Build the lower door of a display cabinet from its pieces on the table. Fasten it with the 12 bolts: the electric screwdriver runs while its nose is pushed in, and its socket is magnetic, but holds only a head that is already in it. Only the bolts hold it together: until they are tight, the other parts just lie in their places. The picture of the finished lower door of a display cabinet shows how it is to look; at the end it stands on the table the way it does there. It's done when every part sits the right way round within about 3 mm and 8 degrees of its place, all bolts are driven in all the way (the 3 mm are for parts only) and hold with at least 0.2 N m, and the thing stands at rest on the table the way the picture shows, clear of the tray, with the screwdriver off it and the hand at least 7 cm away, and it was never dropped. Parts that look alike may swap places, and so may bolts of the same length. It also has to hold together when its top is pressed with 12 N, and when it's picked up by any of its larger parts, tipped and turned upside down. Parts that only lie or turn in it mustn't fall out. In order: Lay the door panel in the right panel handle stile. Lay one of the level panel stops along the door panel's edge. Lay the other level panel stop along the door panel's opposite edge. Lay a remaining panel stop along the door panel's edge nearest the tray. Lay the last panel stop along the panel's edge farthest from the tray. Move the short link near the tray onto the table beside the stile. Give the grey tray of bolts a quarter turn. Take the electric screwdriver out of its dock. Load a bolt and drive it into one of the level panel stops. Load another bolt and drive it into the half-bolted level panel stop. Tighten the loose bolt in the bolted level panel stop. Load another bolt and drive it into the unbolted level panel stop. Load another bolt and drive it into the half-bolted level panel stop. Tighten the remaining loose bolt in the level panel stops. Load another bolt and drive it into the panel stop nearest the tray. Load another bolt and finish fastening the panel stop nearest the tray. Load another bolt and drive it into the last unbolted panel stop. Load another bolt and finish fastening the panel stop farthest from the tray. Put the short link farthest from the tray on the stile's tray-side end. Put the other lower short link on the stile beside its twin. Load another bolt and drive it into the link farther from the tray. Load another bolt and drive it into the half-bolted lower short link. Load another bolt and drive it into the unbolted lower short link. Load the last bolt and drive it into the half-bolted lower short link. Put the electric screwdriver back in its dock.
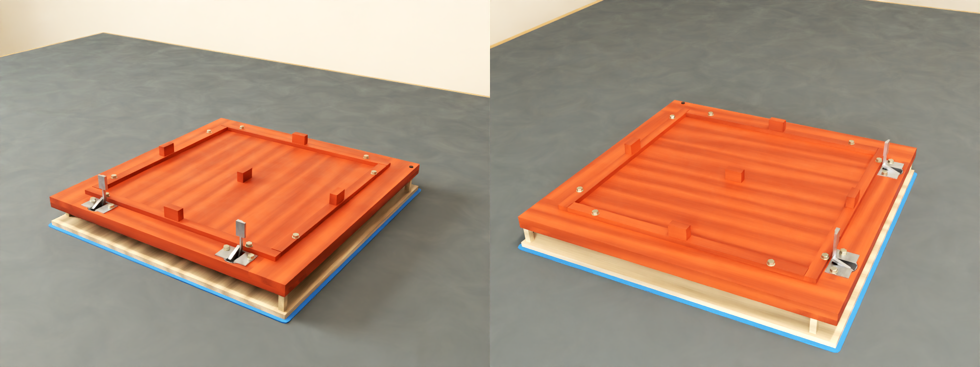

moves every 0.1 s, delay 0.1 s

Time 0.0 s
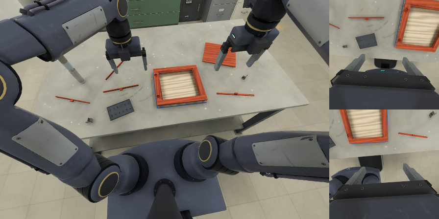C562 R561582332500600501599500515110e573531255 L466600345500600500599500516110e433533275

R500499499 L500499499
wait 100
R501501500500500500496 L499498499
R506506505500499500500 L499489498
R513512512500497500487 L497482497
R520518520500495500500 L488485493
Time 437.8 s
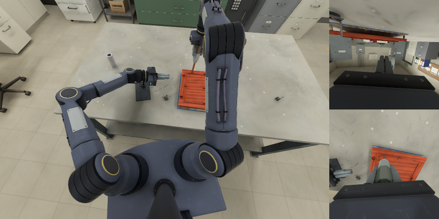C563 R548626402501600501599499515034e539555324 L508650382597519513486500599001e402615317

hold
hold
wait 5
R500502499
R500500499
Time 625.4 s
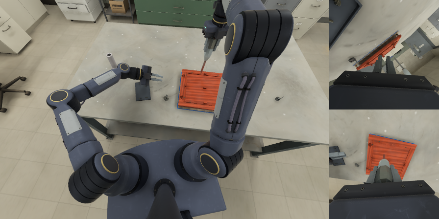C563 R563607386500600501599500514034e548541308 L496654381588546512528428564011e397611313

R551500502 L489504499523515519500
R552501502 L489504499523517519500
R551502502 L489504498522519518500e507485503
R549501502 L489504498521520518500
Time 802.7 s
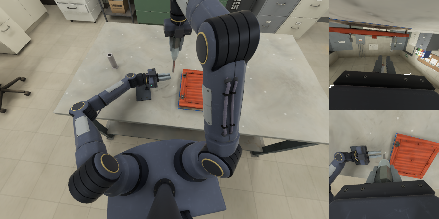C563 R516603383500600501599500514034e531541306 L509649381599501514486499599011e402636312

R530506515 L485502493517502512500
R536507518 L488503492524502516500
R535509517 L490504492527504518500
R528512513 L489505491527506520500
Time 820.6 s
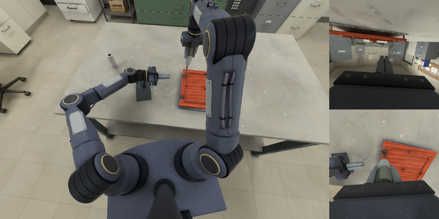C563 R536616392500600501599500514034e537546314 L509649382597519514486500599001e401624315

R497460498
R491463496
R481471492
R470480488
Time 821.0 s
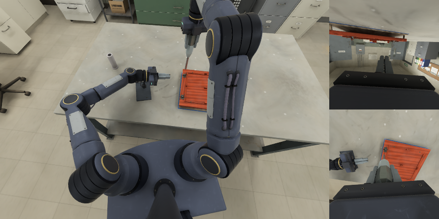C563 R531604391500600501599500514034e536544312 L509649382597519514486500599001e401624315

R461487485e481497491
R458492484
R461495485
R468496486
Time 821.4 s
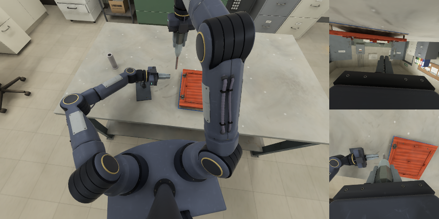C563 R513600384500600501599500514034e529542307 L509649382597519514486500599001e401624315

R477497489500500500500
R486497493
R494497497
hold
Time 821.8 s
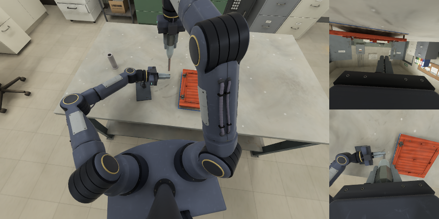C563 R507599382500600501599500514034e527542305 L509649382597519514486500599001e401624315

hold
hold
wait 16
R501500498
R503506498
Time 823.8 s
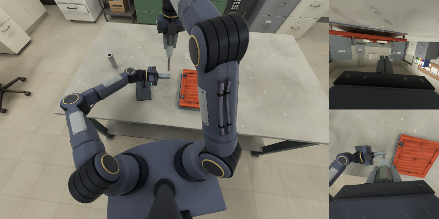C563 R507600382500600501599500514034e527542305 L509649382597519514486500599001e401624315

R506513499
R506515499
R504514499
R501508498
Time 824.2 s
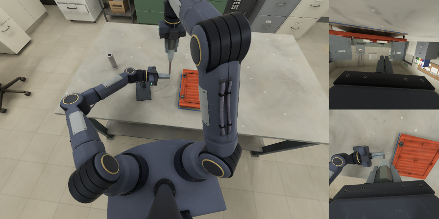C563 R509606382500600501599500514034e527541305 L509649382597519514486500599001e401624315

R501504497
R501501499
L500498499
R500500500
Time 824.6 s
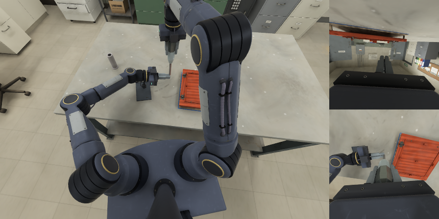C563 R510608382500600501599500514034e528541305 L509649382597519514486500599001e401624315

R499500500
R500501499 L501498499500500499500
R501503498
R501504498
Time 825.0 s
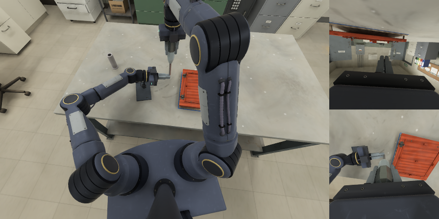C563 R509608382500600501599500514034e527542305 L509650382597519514486500599001e401624315

R500505499
R500505499 L500496499500500496500
R500504499 L501496499501500493500
L501496499502500491500
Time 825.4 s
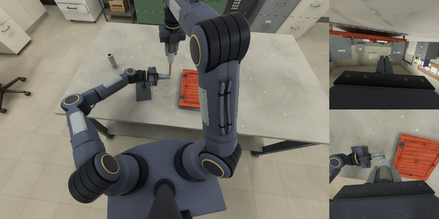C563 R510609382500600501599500514033e527542305 L510649382598515514486501599002e402627314

L501497499502500491500
R500502499 L502497499501500491500
L502497499501500492500e506524496
R500502499 L501497499501500494500
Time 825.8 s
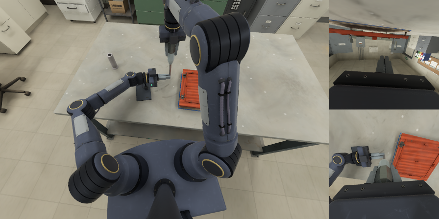C563 R509610382500600501599500514034e527542305 L510649382599503514486501599002e403636313

hold
R500501498
R501499499
R501498499
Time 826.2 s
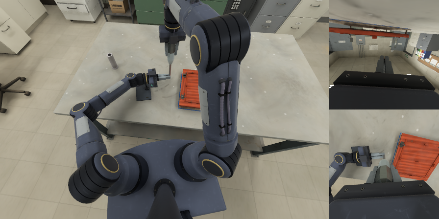C563 R509609382500600501599500514034e527542305 L510649382599501514486501599002e403638312

R500498499
R500499499
hold
hold
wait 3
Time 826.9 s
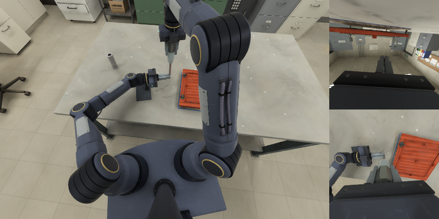C563 R509609382500600501599500514034e527542305 L510649382599501514486501599001e403638312

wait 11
L500499499500500500514
R500499499 L500499499500500500509
R500498499
hold
hold
hold
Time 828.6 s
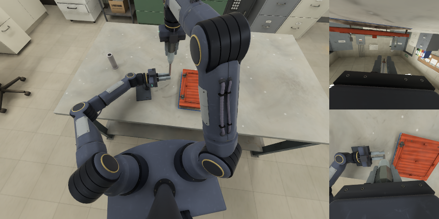C563 R509609382500600501599500514034e527542305 L510648382599501514486501599010e403638312

hold
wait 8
R501496498
R501493498
R502489499
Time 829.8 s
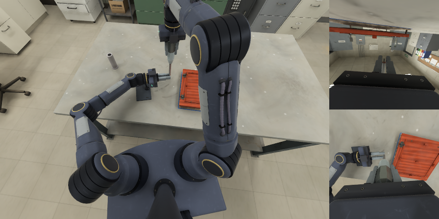C563 R509608382500600501599500514034e528541305 L510649382599501514486501599010e403638312

R503488499
R506489500
R510491500
R512494501
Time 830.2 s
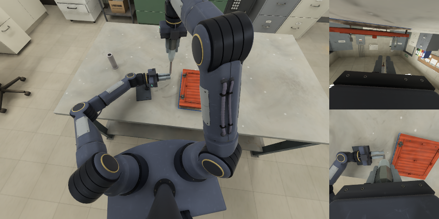C563 R512604382500600501599500514034e529541305 L510649382599501514486501599010e403638312

R511496501
R507498500
R502498499
hold
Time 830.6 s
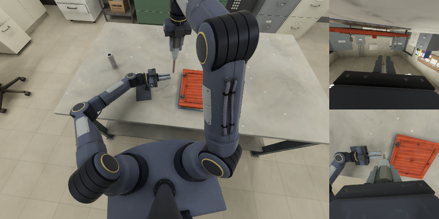C563 R515603383500600501599500514034e530541305 L510649382599501514486501599010e403638312

hold
hold
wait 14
R501498497 L499499499501500500500
R505500491 L492499497503500501500
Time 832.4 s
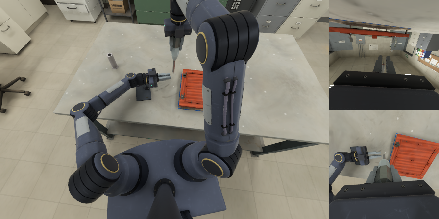C563 R515603382500600501599500514034e530540305 L509649382599501514486500599010e403638312

R510501483 L486500495505500504500
R515502474 L486502494514501510500
R519503467 L490503493523502515500
R521504464e518484470 L492504492526504518500
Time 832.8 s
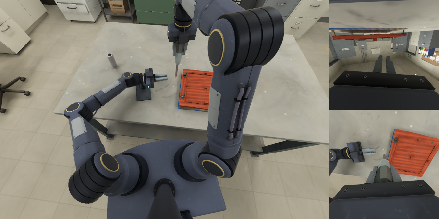C563 R521605373500600501599500514034e537534296 L504650380598511514489479597010e398633310

R522505463 L492505491527506520500
R519506467500500500500 L492505491527507520500
R516508473 L491504491527509519500e493475499
R510513483 L491505491526511519500
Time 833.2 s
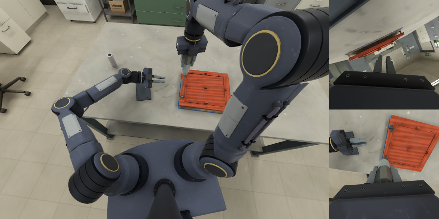C563 R529609359500600502599500514034e546530284 L500652376593534513510441580010e394621310

R505517492 L490505491526512519500
R502517498 L491504491525514519500
R500513499 L490504491524515519500e500476501
R500506498 L490504491523517519500
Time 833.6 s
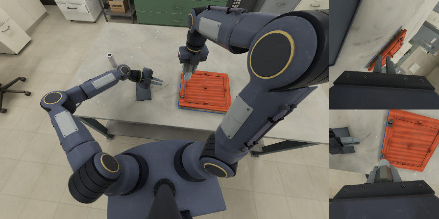C563 R530618357500600501599500514034e546530285 L496656372581557512548423543010e393611310

L490504491521518518503
R501498499 L491504491521520518500
L490504491520521519500
L491503490518522518500e507482502
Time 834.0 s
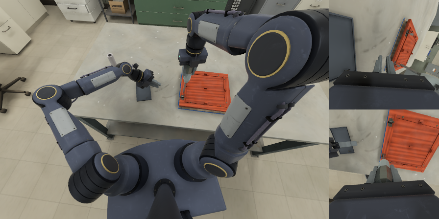C563 R530618357500600501599500514034e546530285 L492658369568572510572431505012e395601311

L490503491517523518496
L489503491516524518500
R500498499 L489503491515525518500
L489503491513527517500e510490505
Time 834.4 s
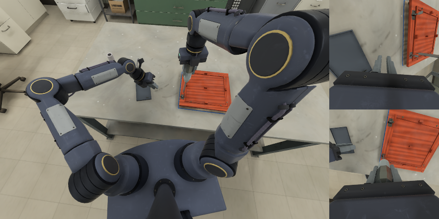C563 R530617357500600501599500514034e546530285 L487658365550586508582456463007e398592312

L489503491511528517500
L489503491509527517500
L489502490508529517500
L489502490507529516500e512493506
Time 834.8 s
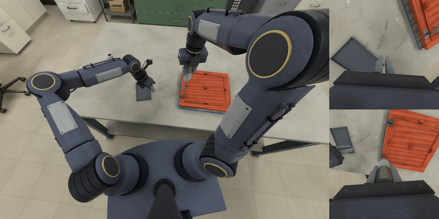C563 R530617357500600501599500514034e546530285 L482660362530595504565483426007e403587314

L489502491505529516500
L489501491503530516500
L489501492502529515500
L492505493500523512500e511500506
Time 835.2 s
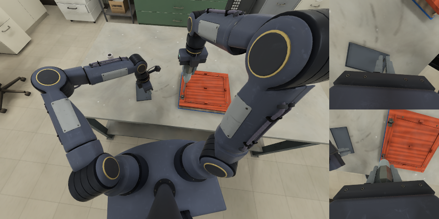C563 R530618357500600501599500514034e546530285 L477661358508600501528499404007e408584316

L495509495500515508500
L497514497500508504500
L499515498
L500510499
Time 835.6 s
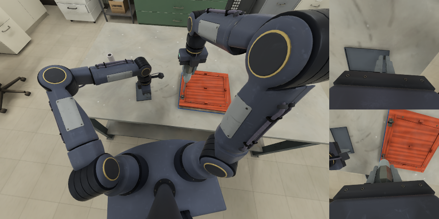C563 R530617357500600501599500514034e546530285 L475668357501600500513500401007e411587318

hold
hold
hold
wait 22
R501503498 L500504499
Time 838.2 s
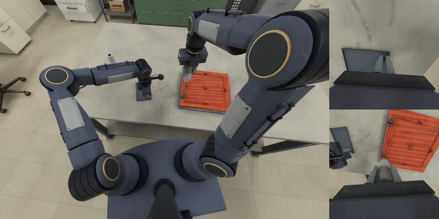C563 R530617357500600501599500514034e546530285 L475668357501600500513500401007e411587318

R501508497 L500509499
R501509498 L500511499500501500500
R501507499 L500509499500501500493
R500505499
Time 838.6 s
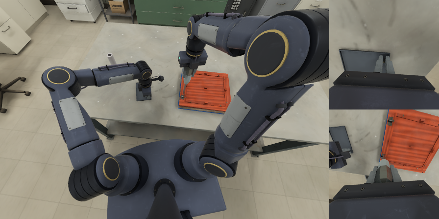C563 R531622357500600501599500514034e545530286 L475672357501600500513500401007e411589319

R500502499
L500501499
R500499499
R499499500
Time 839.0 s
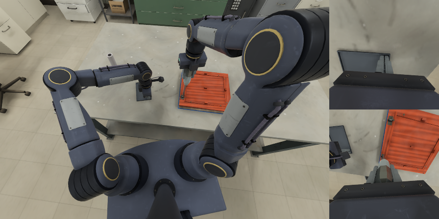C563 R531623357500600501599500514034e545530287 L475672357501600500513500401001e411589319

R500499501
R499498500
R498498498
R499499497
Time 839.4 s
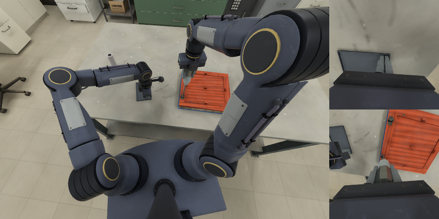C563 R530623357500600501599500514034e545530287 L475672357501600500513500401001e411589319

R501499496
R502499497
R502499499
R502499501
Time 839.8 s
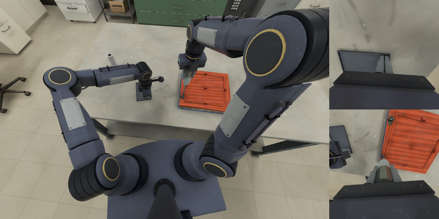C562 R530623356500600502599500514034e545530286 L475672357501600500512500401001e411589319

R501499502
R499499501
R498499500
R498499498501500500500
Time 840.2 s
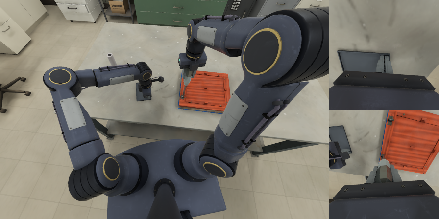C563 R530623357500600501599500514034e545530287 L475672357501600500513500401001e411589319

R499499497
R500500498
hold
R501499499
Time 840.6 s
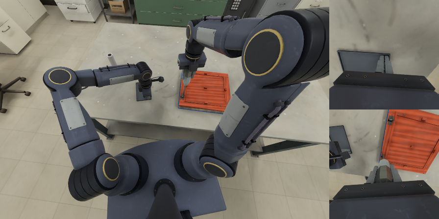C563 R530623357500600502599500514034e545530287 L475672357501600500513500401001e411589319

hold
hold
hold
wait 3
R500499499 L500497500e499503500
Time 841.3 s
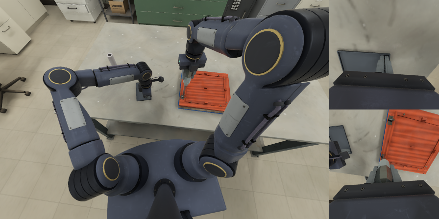C563 R530623357500600502599500514034e545530287 L475672357501600500513500401001e411589319

R500500499 L500488499
R500501499 L500477499500498500500
R500502499 L502472501500493497500
R500503499 L506475503500486494500
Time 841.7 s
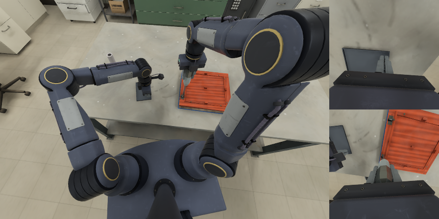C563 R530624357500600502599500514034e545530287 L476664358502600500517500401001e410585317

R500503499 L509486506500478490500e492500496
R500504499 L511494508499472488500
R500504500 L512498508497470486500
R500504500 L513497507497471486500e489508496
